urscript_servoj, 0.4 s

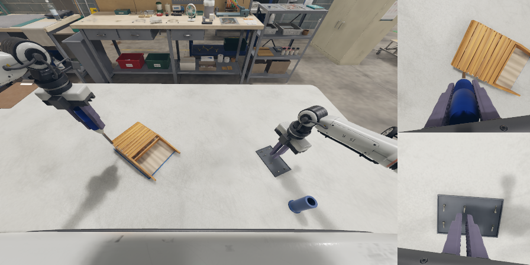R joints 49 58 -64 87 -108 79 98, 458 -367 37, -2 5 -100, -95 -30 0, 9. L joints 85 64 -82 88 -92 93 24, 486 406 219, 0 0 -100, -1 -100 0, 37. Torso joints 409. Base. Head 0 52. Camera 145 0 610, 62 0 -79, 0 -100 0
servoj([0.8506, 1.0086, -1.1237, 1.5221, -1.8767, 1.3703, 1.7166]) # right
rq_move(236) # right
servoj([1.4806, 1.1155, -1.4339, 1.5419, -1.6132, 1.6235, 0.4115]) # left
rq_move(182) # left
set_torso([0.409])
set_base([0.000, 0.000, 0.0000])
set_head([0.0015, 0.9073])

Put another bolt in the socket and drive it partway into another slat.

servoj([0.8499, 1.0096, -1.1236, 1.5231, -1.8764, 1.3694, 1.7165]) # right
servoj([1.4691, 1.1046, -1.4370, 1.5251, -1.6208, 1.6089, 0.4053]) # left
rq_move(255) # left
set_base([0.000, 0.000, 0.0001])
set_head([0.0031, 0.9093])
